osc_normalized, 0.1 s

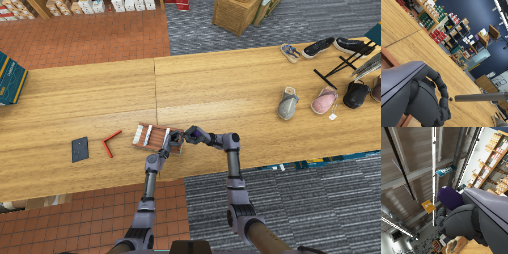R 373 34 1065, -53 83 20, 79 39 48, 0, tips 35 64 103, 21 39 66, 5 38 66, -11 33 62, -26 31 59. L 461 40 867, 34 -93 -13, -92 -36 14, 0, tips 15 -40 108, 21 -51 109, 5 -43 67, -12 -41 60, -27 -39 54. Base. Head 0 69. Camera 216 0 1645, 36 0 -93, 0 -100 0

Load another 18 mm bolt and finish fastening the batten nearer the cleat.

[0.000, 0.000, 0.000, 0.000, 0.000, 0.000, 1.00, 0.000, 0.000, 0.000, 0.000, 0.000, 0.000, 0.000, 0.000, 0.000, 0.000, 0.000, 0.000, 0.000, 0.000, 0.000, 0.000, 0.000, 0.000, 0.000, 0.000, 0.000, 1.00, 0.000, 0.000, 0.000, 0.000, 0.000, 0.000, 0.000, 0.000, 0.000, 0.000, 0.000, 0.000, 0.000, 0.000, 0.000, 0.000, 0.187, -0.030, 0.000, 0.000]
